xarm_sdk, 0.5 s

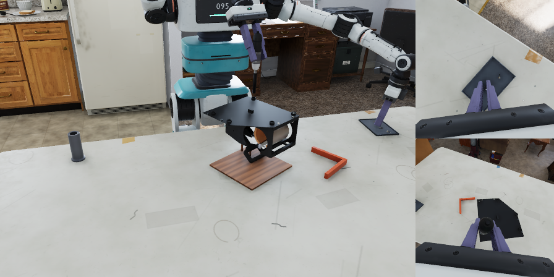R 434 46 346, 52 15 -84, 27 -96 0, 30. L 389 605 30, -13 -12 -98, -68 73 0, 11. Base. Camera 1528 -378 659, -86 20 -47, 23 97 0
right.set_servo_cartesian([433.9, 45.8, 346.1, -179.8, -33.0, 15.7])
right.set_gripper_position(198)
left.set_servo_cartesian([389.2, 605.1, 30.2, 179.8, -10.1, -136.8])
left.set_gripper_position(71)
base.move(0.0, 0.0, 0.0)

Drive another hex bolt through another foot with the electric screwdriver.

right.set_servo_cartesian([431.5, 45.7, 340.0, -179.8, -33.0, 15.7])
right.set_gripper_position(6)
left.set_servo_cartesian([389.1, 605.1, 30.3, 179.8, -10.1, -136.8])
